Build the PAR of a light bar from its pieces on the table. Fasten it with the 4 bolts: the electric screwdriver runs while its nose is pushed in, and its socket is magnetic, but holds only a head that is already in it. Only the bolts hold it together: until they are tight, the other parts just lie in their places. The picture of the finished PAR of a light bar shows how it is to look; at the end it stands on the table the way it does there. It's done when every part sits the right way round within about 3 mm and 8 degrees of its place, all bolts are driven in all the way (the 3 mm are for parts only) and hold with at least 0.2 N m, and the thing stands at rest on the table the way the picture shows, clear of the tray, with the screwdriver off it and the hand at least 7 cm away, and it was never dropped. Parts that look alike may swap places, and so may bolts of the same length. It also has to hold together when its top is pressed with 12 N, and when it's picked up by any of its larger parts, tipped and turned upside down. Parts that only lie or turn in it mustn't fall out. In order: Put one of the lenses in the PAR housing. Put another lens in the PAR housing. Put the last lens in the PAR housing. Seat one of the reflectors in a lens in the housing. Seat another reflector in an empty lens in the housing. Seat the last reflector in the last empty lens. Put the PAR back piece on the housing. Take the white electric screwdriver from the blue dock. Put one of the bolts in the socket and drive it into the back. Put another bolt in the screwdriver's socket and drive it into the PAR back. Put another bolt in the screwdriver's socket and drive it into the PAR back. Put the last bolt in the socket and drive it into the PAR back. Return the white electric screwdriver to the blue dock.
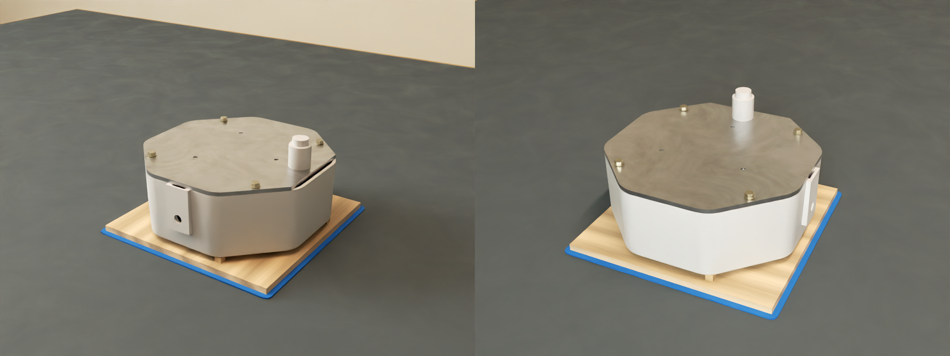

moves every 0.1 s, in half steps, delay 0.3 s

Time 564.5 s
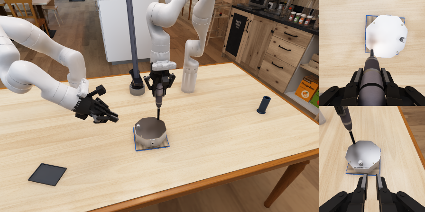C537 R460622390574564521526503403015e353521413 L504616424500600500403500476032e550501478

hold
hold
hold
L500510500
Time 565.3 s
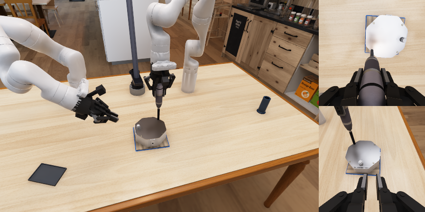C537 R460622390574564521526503403015e353521413 L504616424500600500403500476032e550501478

L499508502
L500506500
hold
L501508503
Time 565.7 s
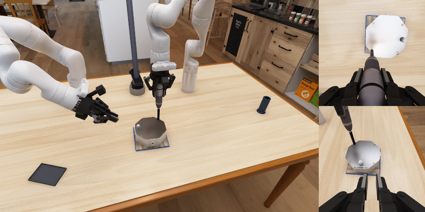C537 R460622390574564521526503403015e353521413 L504616424500600500403500476032e550500478

hold
hold
hold
hold
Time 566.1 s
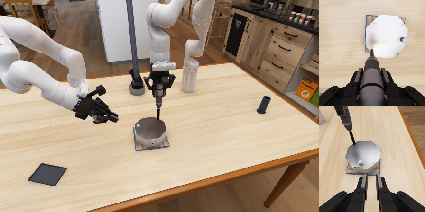C537 R460622390574564521526503403015e353521413 L504616424500600500403500476032e550500478

hold
hold
hold
hold
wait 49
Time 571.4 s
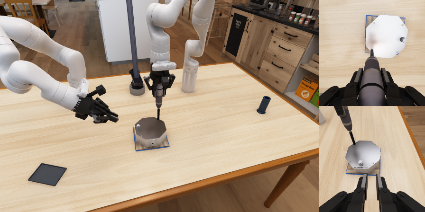C537 R460622390574564521526503403015e353521413 L504616424500600500403500476032e550500478

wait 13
L500504500
L500502500
L501498503
L501492503
L501482503
L502470501
L508460501
